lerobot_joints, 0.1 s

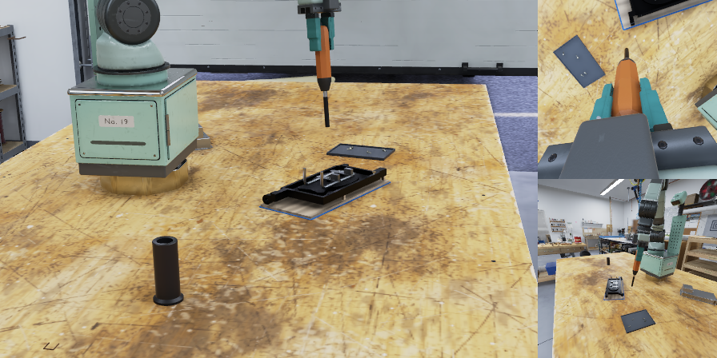R joints -31 23 2 111 -12 48 76, 381 180 286, 7 -12 -99, -57 -82 6, 32. Camera 637 -1728 570, -19 94 -30, 98 19 -2
{"j1.pos": -31.5, "j2.pos": 22.6, "j3.pos": 1.9, "j4.pos": 111.0, "j5.pos": -12.2, "j6.pos": 47.7, "j7.pos": 76.1, "grip.pos": 34}

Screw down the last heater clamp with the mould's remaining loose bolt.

{"j1.pos": -24.9, "j2.pos": 24.7, "j3.pos": 0.5, "j4.pos": 107.1, "j5.pos": -8.8, "j6.pos": 48.1, "j7.pos": 72.3, "grip.pos": 0}
